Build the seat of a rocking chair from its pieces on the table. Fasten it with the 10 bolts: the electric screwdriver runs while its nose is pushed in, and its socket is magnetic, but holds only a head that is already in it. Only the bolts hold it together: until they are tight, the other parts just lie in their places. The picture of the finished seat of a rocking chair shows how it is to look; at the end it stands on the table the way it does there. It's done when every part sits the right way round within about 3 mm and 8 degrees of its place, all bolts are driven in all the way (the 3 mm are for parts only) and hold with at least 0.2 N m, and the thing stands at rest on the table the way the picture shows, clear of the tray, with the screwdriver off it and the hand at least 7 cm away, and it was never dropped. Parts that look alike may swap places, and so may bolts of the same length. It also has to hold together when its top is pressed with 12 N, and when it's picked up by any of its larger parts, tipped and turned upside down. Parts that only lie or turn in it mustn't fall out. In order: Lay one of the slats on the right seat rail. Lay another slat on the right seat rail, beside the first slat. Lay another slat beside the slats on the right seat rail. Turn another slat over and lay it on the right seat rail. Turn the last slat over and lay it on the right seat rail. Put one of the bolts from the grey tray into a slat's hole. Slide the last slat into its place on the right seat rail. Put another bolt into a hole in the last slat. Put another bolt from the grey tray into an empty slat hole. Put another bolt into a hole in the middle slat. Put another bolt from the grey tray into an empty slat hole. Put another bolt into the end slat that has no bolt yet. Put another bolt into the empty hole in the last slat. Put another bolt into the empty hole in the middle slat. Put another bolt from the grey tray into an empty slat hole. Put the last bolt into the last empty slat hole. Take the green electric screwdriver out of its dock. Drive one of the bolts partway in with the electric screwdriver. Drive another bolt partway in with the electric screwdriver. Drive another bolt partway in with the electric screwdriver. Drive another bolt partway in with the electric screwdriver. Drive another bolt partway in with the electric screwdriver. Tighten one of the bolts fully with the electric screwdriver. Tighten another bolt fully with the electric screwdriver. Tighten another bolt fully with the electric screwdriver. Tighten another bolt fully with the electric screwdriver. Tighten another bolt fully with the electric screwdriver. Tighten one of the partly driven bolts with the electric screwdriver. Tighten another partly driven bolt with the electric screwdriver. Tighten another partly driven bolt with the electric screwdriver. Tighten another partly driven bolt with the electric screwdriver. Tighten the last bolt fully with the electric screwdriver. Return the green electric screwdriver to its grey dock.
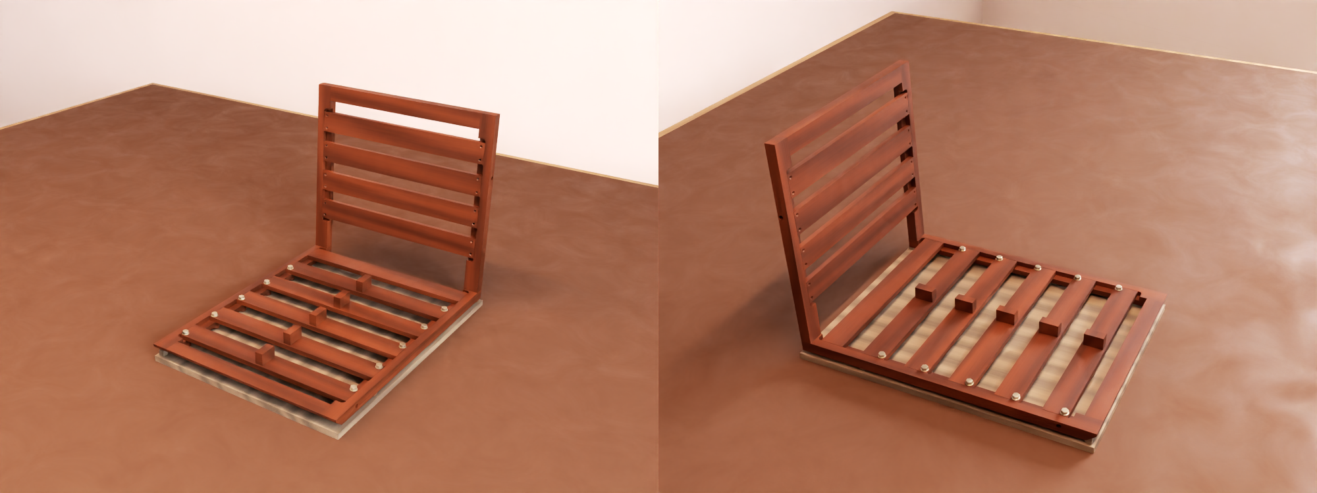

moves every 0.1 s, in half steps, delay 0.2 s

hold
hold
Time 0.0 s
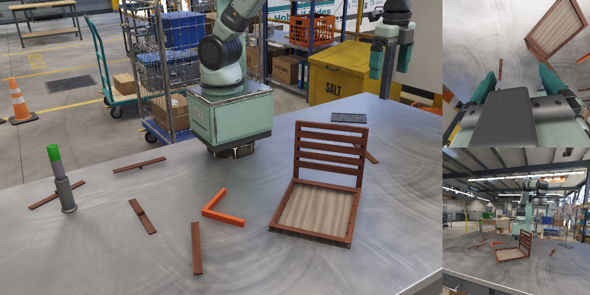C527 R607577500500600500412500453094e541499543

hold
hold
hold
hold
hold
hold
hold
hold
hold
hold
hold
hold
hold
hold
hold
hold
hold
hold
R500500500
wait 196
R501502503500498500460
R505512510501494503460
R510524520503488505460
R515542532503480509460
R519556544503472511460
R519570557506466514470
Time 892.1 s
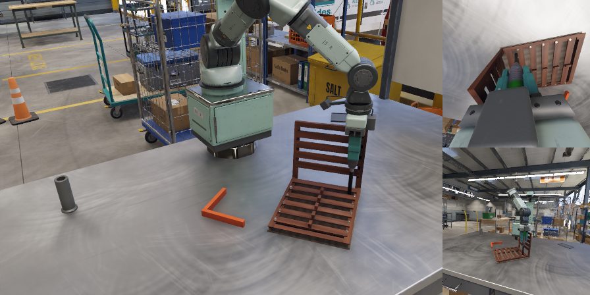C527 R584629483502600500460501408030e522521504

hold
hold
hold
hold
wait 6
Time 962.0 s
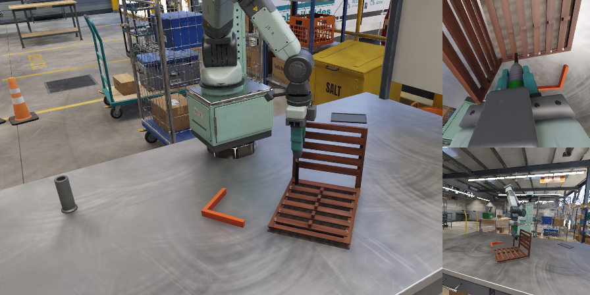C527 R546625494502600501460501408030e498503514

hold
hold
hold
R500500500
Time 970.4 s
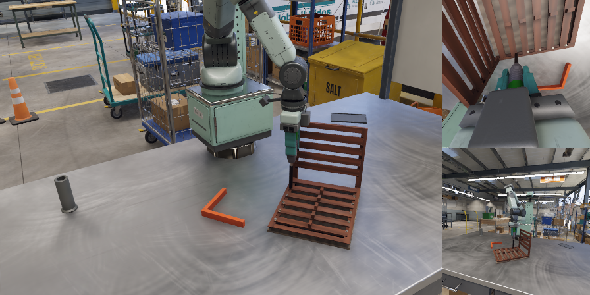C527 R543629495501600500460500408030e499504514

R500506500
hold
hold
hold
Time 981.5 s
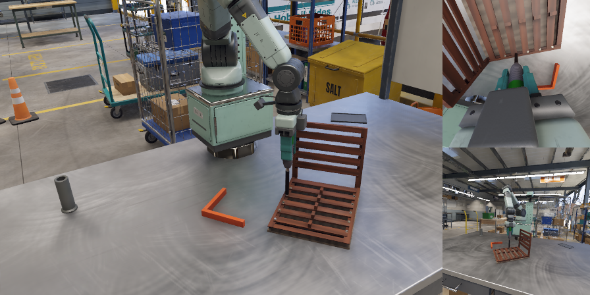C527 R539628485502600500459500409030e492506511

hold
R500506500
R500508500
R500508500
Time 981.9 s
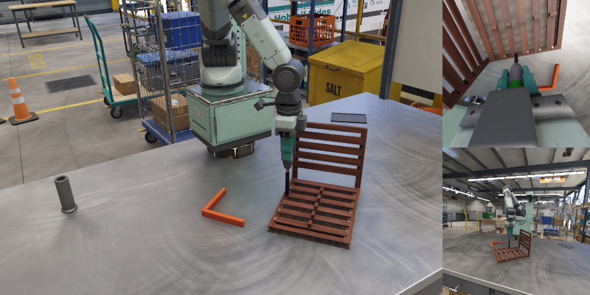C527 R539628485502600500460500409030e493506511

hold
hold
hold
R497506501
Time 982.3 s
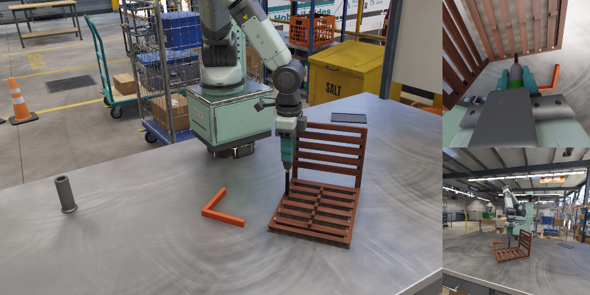C527 R539629485501600500460500409030e493507510

hold
R498506499
hold
hold
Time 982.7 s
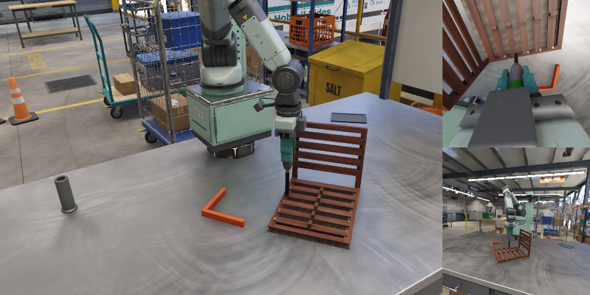C527 R539629485502600499460500408030e493507510

hold
hold
hold
hold
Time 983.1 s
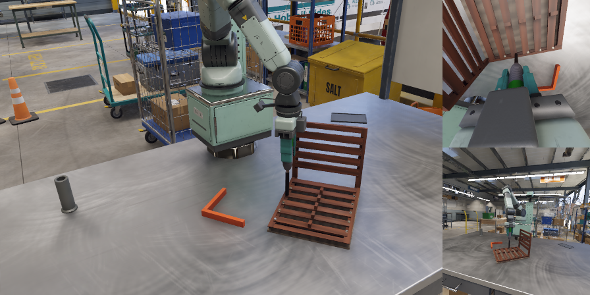C527 R539629485502600500460501409030e493507510

hold
R500506500
hold
hold
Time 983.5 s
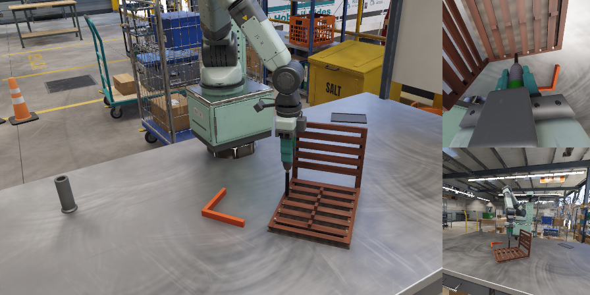C527 R539629485502600500460500408030e493507510

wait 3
R500500500
R500496500
R500498500
R500500500
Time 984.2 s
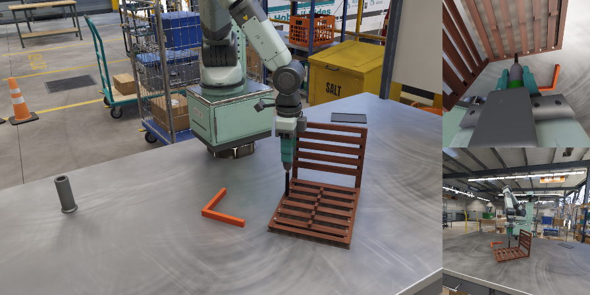C527 R539629485501600500460500409030e493507510

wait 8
R499500497
R497500491507500498500
R493502483514500494500
R490504474520500492500
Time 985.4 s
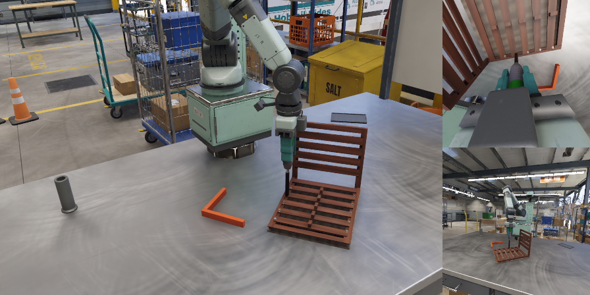C527 R539628485502600500460501409030e493507510

R488504467525500489500
R485506463528500486500
R484508465526500485500
R484510465526502485500
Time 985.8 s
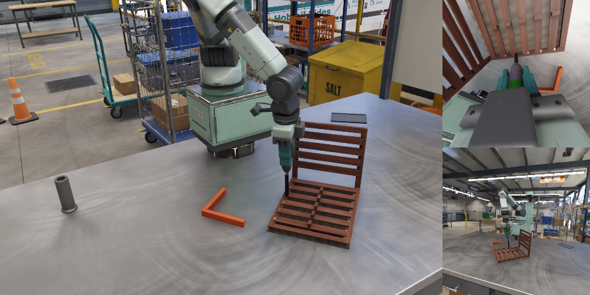C527 R537629480508598517460519410030e482517503

R486510470523502488500
R490508474518500491500
R493504483513500494500
R497500491508500496500
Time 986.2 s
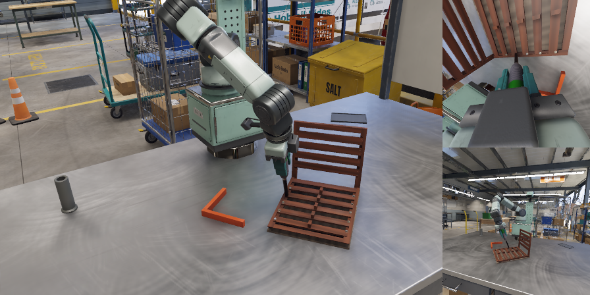C527 R534631473517591537463541417030e473531496

R499492497
R501484503495500503500e496488507
R503480505487500506500
R503478511478500510500
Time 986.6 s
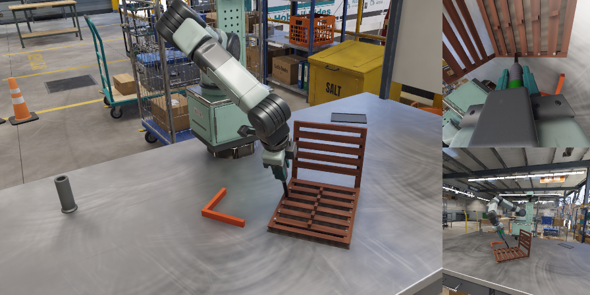C527 R533631471520588543464547419030e471536494

R505478516468500513500
R507480517463500515500
R508484515465500516500
R506492513470500515500
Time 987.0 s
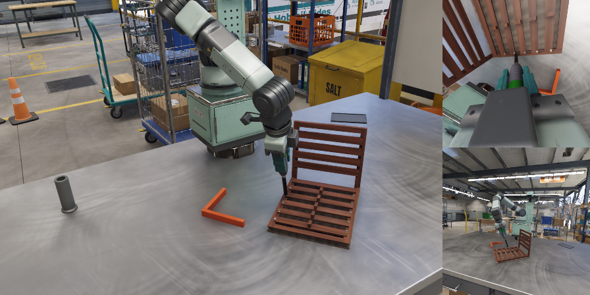C527 R533627473514595528462531413030e473525500

R503498509475500511500
R501502504483500507500
R502504501490500505500
R500502500495500503500
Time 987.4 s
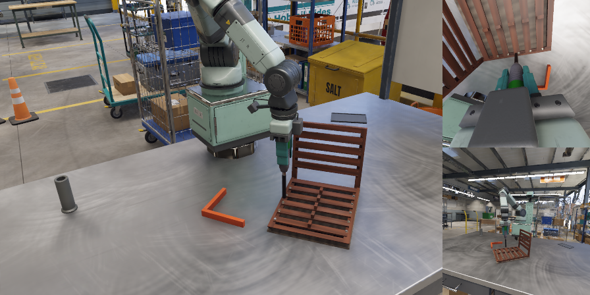C527 R535625476503600504460505409030e484511508

R500500500
hold
hold
hold
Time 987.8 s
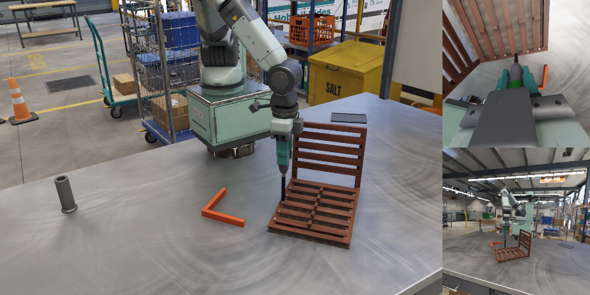C527 R535626476501600499460500408030e487509509

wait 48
R498500499
hold
R498502499
R500504500
hold
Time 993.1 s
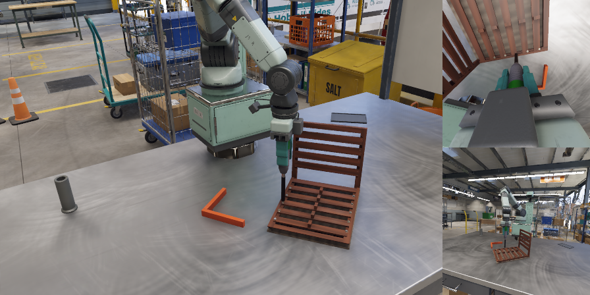C527 R535626476501600499460500408030e487509509

R500502500
R501504503
R501506503
R501508503
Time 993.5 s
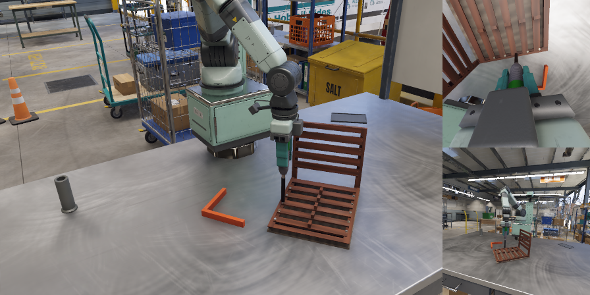C527 R535627476501600499460500409030e487509508

R500506500
R500506500
hold
R500508500
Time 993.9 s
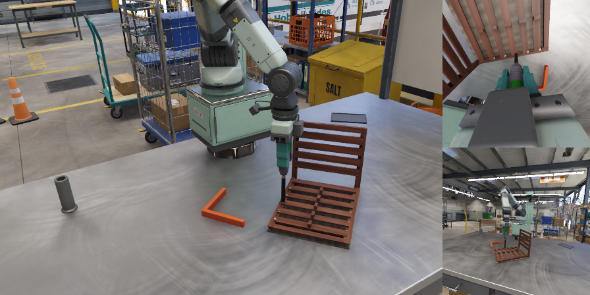C527 R535628476501600499460500409030e488510508

R500508500
hold
R497506501
hold
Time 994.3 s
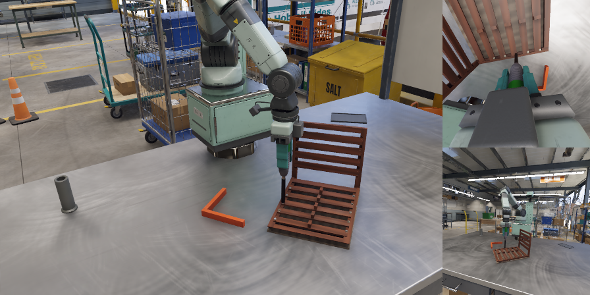C527 R535628476501600499460500409030e488510508

hold
R500506500
hold
R498506499
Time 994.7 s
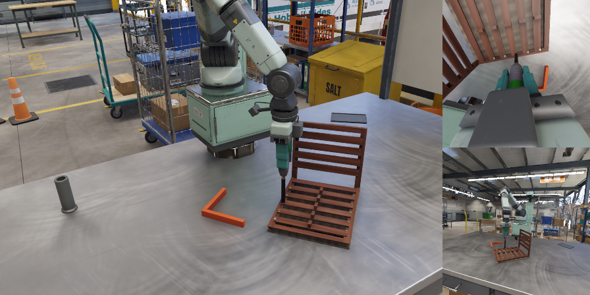C527 R535628476501600499460500408030e488510508

hold
R500506500
hold
R499506502
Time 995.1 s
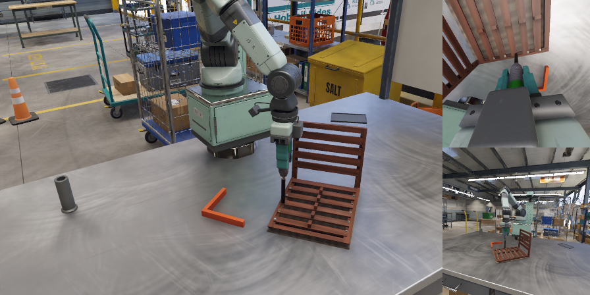C527 R535629476501600500460500408030e488510507

R497506501
R498506499
hold
R500506500
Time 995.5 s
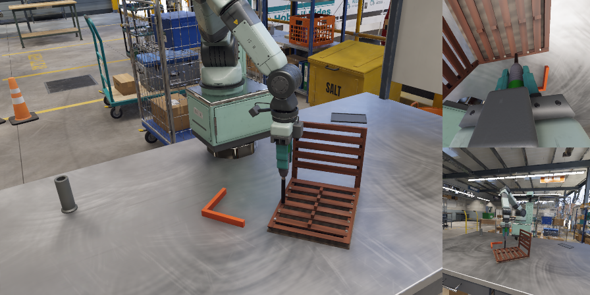C527 R535629476501600499460500408030e488510507

hold
hold
hold
R498506499
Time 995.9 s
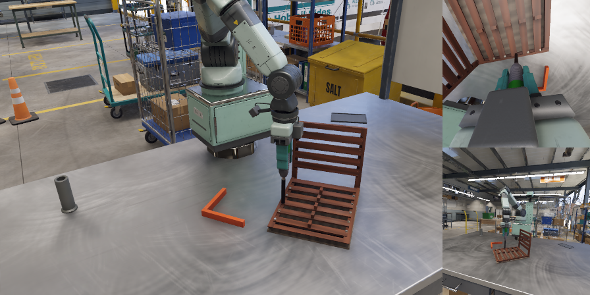C527 R535629476501600500460500408030e488510507

hold
hold
R500506500
hold
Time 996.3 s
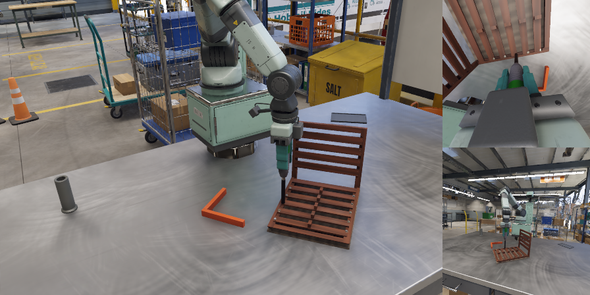C527 R535629476501600500460500408030e488511507

hold
hold
hold
hold
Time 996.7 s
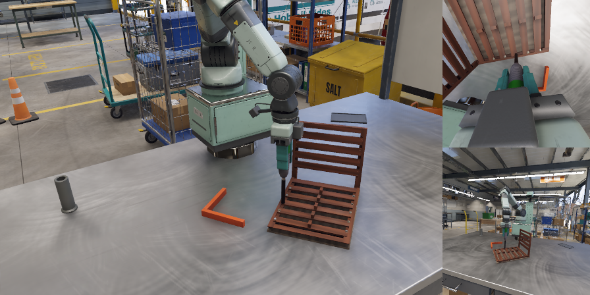C527 R535629476501600500460500408030e488511507

R498504499
R498498499
R497496501
hold
R500500500
hold
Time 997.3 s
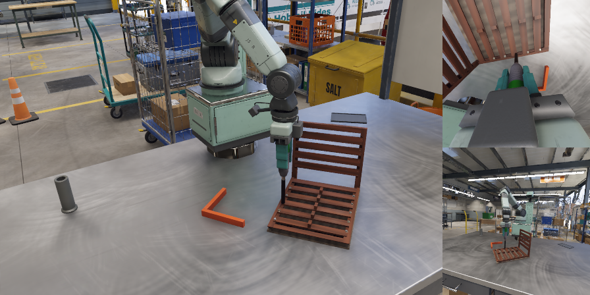C527 R535628476502600499460500408030e488510508

hold
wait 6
R497500495503500499500
R495500490508500496500
R492502480514500494500
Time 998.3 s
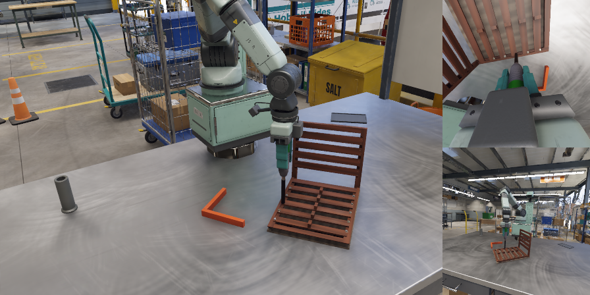C527 R535628476501600499460500408030e488510508

R488504471522500490500
R485506463527500488500
R485506463527500488500
R485508463527500488500
